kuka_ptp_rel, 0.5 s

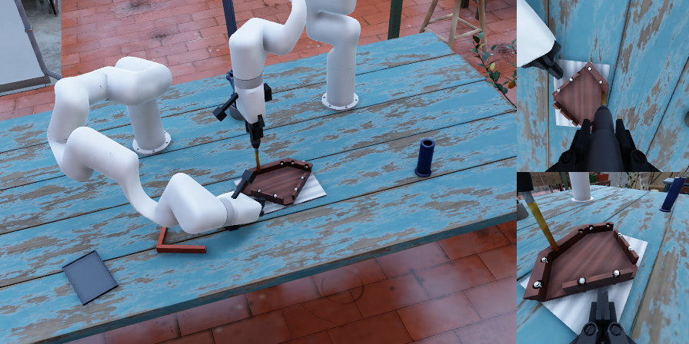R joints -45 74 65 107 -11 58 -106, 479 -81 31, -48 71 -52, 83 56 0, 0. L joints 49 2 5 122 -1 57 154, 341 -41 189, 1 1 -100, -98 -17 -1, 33. Camera 1536 -289 1113, -73 15 -67, 27 96 -7

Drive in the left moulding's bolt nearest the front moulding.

L: PTP_REL {A1 -0.20, A2 -1.06, A3 0.07, A4 -2.40, A5 0.14, A6 3.44, A7 -0.26}
L: GRIP(0.0)
